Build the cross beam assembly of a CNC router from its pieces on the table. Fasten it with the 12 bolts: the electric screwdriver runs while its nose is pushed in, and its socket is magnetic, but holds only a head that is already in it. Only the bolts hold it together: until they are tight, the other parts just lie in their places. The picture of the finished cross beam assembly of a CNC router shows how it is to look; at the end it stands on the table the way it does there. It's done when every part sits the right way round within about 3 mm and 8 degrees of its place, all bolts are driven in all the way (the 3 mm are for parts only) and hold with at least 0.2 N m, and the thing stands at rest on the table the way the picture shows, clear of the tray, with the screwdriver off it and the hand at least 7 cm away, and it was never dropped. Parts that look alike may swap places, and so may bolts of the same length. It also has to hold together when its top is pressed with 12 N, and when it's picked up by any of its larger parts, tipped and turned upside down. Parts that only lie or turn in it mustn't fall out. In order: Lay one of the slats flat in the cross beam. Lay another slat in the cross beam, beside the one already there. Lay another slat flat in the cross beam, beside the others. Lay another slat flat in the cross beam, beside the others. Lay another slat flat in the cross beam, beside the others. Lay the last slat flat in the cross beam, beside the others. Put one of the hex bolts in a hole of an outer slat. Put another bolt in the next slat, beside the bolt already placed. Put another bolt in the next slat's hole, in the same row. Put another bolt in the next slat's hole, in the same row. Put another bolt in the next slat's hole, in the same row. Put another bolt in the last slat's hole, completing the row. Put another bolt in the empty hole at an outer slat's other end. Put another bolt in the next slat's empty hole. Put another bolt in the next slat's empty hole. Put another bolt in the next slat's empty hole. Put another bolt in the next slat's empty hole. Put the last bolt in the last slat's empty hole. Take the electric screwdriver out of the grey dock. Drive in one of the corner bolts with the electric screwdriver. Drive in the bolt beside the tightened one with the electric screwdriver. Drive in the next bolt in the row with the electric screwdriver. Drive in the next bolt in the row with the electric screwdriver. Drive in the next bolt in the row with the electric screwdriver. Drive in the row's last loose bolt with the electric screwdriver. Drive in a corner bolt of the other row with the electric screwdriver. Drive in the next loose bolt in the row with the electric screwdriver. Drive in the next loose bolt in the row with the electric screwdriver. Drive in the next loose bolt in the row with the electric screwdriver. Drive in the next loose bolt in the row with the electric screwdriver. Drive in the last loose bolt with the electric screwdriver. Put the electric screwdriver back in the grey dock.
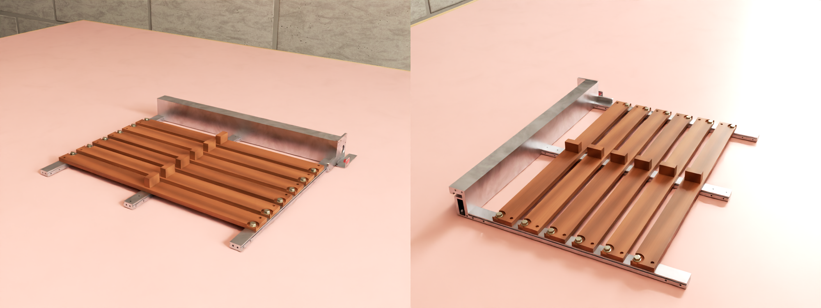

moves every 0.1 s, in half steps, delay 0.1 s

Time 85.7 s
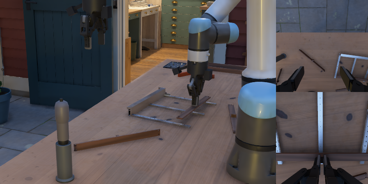C517 R557618598500600500549500587007 L468559561500600499537501593085

hold
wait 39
R496506497500498500500
R496514495503498501500
R498516496
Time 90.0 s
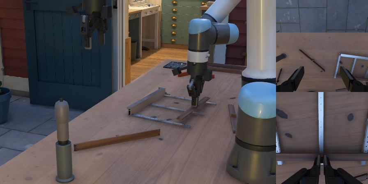C517 R557619597500600500549500587007 L468559561500600499537501593085

R499510498
R500508500
R500506500
R500506500
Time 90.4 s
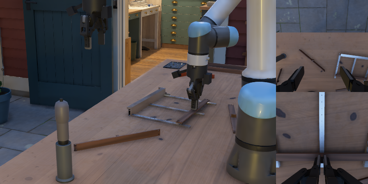C517 R556621597499600501549500587007 L468559561500600499537501593085

R500504500
R500504500
hold
R500504500
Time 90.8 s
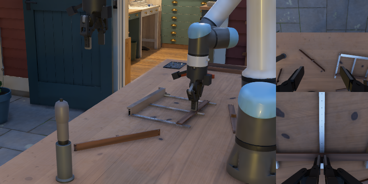C517 R556622597499600501549500587007 L468559561500600499537501593085

R500504500500500500515
R500502500500500500508
hold
hold
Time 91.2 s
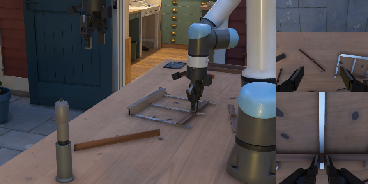C517 R556622597499600501549500587015 L468559561500600499537501593085

hold
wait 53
R500492500 L500492500
R500484500 L500484500
R500478500 L500480500
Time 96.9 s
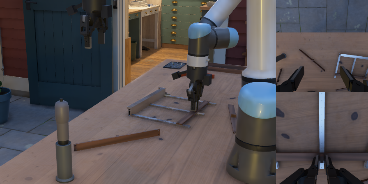C517 R556621597499600501549500587015 L468558561500600499537501593085

R501478502 L503480501
R509472518501506502500 L523480507
R518464542501514502500 L550486512
R528466569504526505500 L574502516500498500500
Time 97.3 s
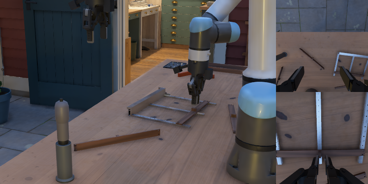C517 R558616600498600501551500586015 L471554562500600499537501593085

R537478589505538506500 L586522519500496500500
R542488598507548506500 L593536523500496500500
R541494602510556506500 L594542522500496500460
R541498602511560506500 L596544521500494500460
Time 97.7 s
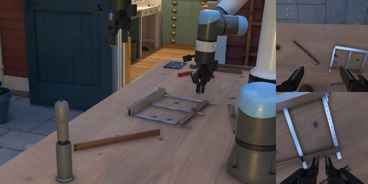C517 R565611619495600506574500567015 L490559566500600499534501594085

R541500600511564506513 L597544523500494500460
R542500598513566505500 L597544523502496499474
R542498593517566503500 L596542521502496499500
R539496592518566500500 L597542518500494500500
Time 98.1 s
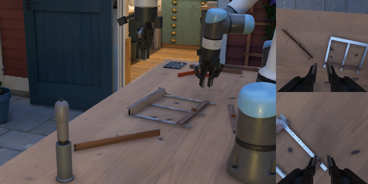C517 R575611640496599516597500525028 L511569571499600499531501595029

R537496589515566499500 L597542518499494498500
R538496586514566498500 L594542517501494497500
R537498584515566495500 L592540516502494499500
R537498582516568492500 L594542516502494499500
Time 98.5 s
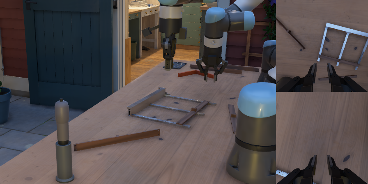C517 R583610659507597525597499476028 L531578575500600499526501596028

R535498579516568492500 L593544518500494500500
R534498577514568491500 L593544520500494500500
R536498576513566490500 L593544523502494499500
R535496574510566489500 L593542523502494499500
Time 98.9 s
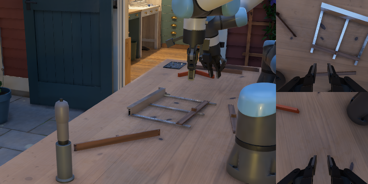C517 R591610676525593525573499432028 L552588579499600499522502598028

R535496574509566487500 L592542521501494497500
R535498574508566485500 L593542520501496497500
R535498574507568486500 L595544519502496499500
R533496571505566487500 L589546520502496499500
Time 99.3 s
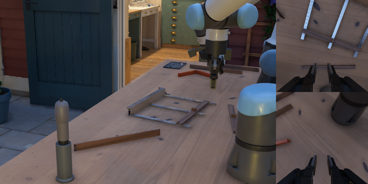C517 R598610691544589513532498405028 L572597583499600499518502598028

R531496571504566485500 L582548519501496497500
R531496571501566484500 L569548516
R533496575499568483500 L554548512504498498500
R534498577497566484500 L535546508
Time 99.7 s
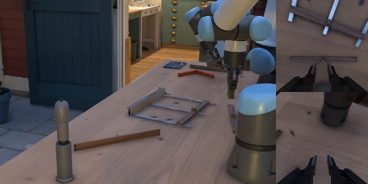C517 R605609707553584489482498402028 L589608587499600499515502599028

R534500577496566486500 L518540505
R531498576494566487500 L506530504
R531496576491566486500 L501520502
R530496579492564488500
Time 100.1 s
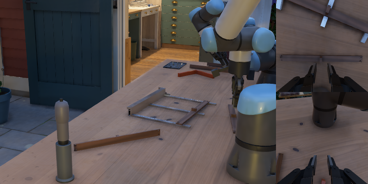C517 R612608723547578459436498423028 L592615588499600500515500599028

R531498580490564489500 L500502500500500500500
R532498582488566493500 L500500500
R534498586486566493500
R536498591487564495500
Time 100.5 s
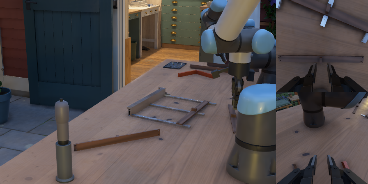C517 R619607741525571434407498463028 L592616588499600500515500599028

R538502595488562497500
R538500599488562499500
R537498598487558500500
R538500595487552501500
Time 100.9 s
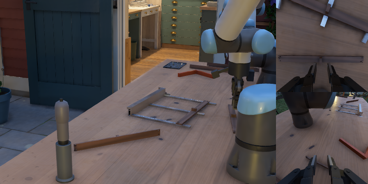C517 R627607762492564424400499509028 L592616588499600500515500599028

R536506591490546502500
R529514577493538503500
R526524565495530503500
R516532543496518502500
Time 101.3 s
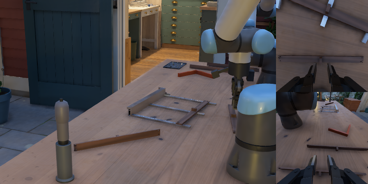C517 R634608781467558426409500541028 L592616588499600500515500599028

R507536523
R500530509
R499520503
R500510500
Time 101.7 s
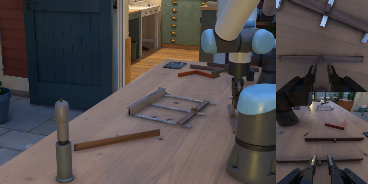C517 R636615786463557427411500545028 L592616588499600500515500599028

hold
hold
hold
hold
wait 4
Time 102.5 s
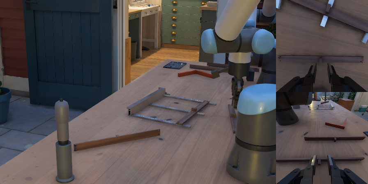C517 R636616786463557427411500545028 L592616588499600500515500599028

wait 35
L500504500
L497508499
L496514497
L497520495500502500500
L497524495
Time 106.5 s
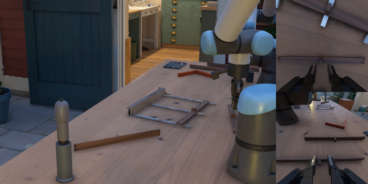C517 R636616786463557427411500545028 L592618587499600500515500599028

L498524496
L499518498
L500514500
L500510500
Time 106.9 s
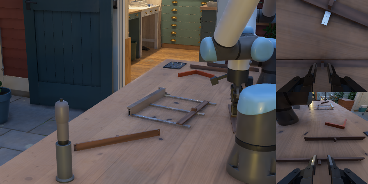C517 R636616786463557427411500545028 L591623587499600500516500599028

L500508500
hold
hold
L500500500500500500472
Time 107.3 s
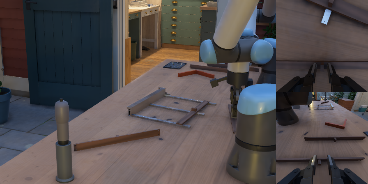C517 R636616786463557427411500545028 L591624587499600500516500599028

hold
hold
L500500500
hold
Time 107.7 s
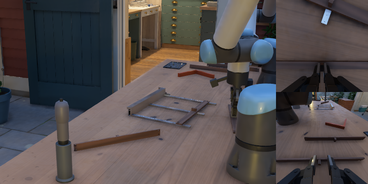C517 R636616786463557427411500545028 L591624587499600500516500599007

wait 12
L500498500
L501492502
L501484502
L499478503
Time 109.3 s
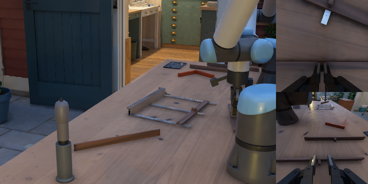C517 R636616786463557427411500545028 L592623587499600500516500599007

L496470502500502500500
L493456503500504500500
L486446504500512500500
L482454504497532499500
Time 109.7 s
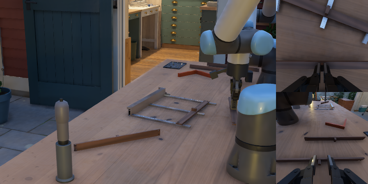C517 R636616786463557427411500545028 L590614587499600500520500598007

L479468508498552501500
L477478508498558501500
L475482507500558500500
L475488507500558500500
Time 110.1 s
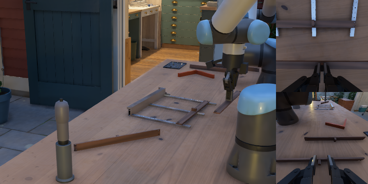C517 R636616786463557427411500545028 L586608589499600500553501585007

L476492509500558500500
L476492509498560501500
L477494508501558502500
L478496506501558502500
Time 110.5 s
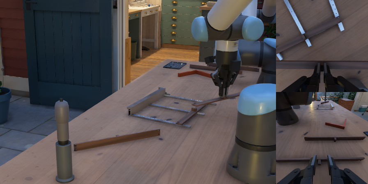C517 R636616786463557427411500545028 L580606591500600499585501553007

L478496506500558500500
L478496506500560500500
L478498506500558500500
L479498508501558502500
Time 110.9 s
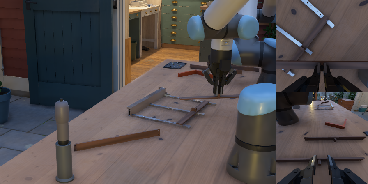C517 R636616786463557427411500545028 L576606592500600500599500511007

L479498508501558502500
L479500508500558500500
L481500507500558500500
L481498507500558500500
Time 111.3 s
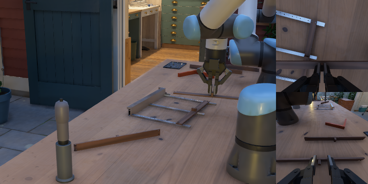C517 R636616786463557427411500545028 L571606594500600500595500468007

L480498505501560502500
L478500506500558500500
L479500508500558500500
L479500508500558500500
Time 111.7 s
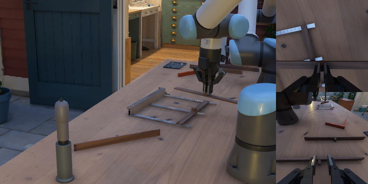C517 R636616786463557427411500545028 L567605595500600500572500430007

L479500508501558502500
L477502507501560502500
L477502507500560500500
L477502507500558500500
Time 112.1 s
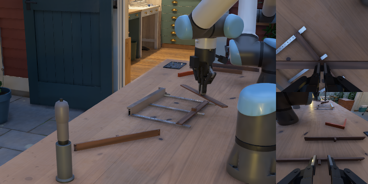C517 R636616786463557427411500545028 L562606596499600500534500406007

L477504507500558500500
L476506509501558502500
L474508510501558502500
L473510508500556500500
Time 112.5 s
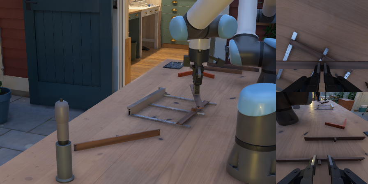C517 R636616786463557427411500545028 L557607598499600500491500400006

L473514508500554500500
L473520508500544500500
L477524508501532502500
L485534505501516502500
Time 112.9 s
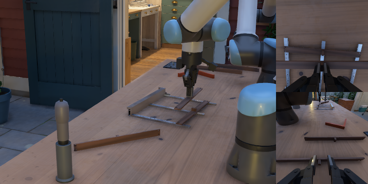C517 R636616786463557427411500545028 L551610600500600499456499410006

L492536502
L496528500500500500500
L500516500
hold
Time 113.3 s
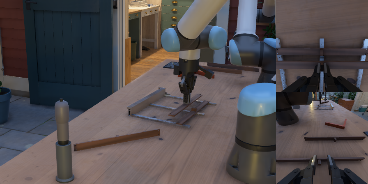C517 R636616786463557427411500545028 L549617601500600500452499412006

hold
hold
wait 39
L500504500
L502514499502502499500
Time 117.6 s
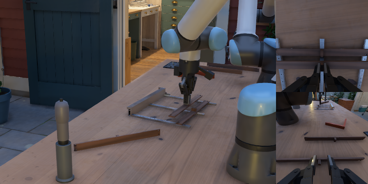C517 R636616786463557427411500545028 L550617601499600500452499412006

L502518499
L502514499
L501510502
L499508503
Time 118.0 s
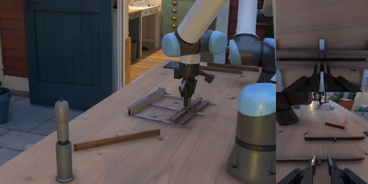C517 R636616786463557427411500545028 L550620601500600500451500413006

L498506501
hold
L500502500
L501504502
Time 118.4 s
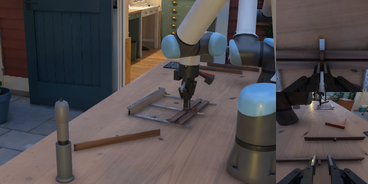C517 R636616786463557427411500545028 L550621601500600500451500413006

hold
L500502500
L500502500500500500515
L500502500500500500508
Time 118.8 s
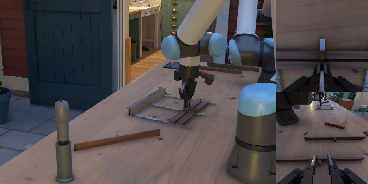C517 R636616786463557427411500545028 L550622601500600500451500413007

hold
hold
hold
hold
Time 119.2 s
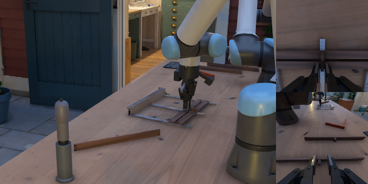C517 R636616786463557427411500545028 L550622601500600500451500413015

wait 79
R500502500
R498506501500500500496
R498514501
R501522502500498500500
R501524502
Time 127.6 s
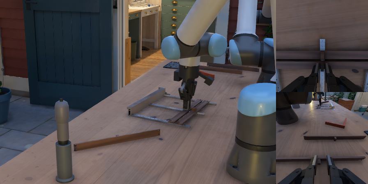C517 R636618786463557427411500545024 L550622601500600500451500413015

R501524502500498500500
R500522500
R500518500
R500512500
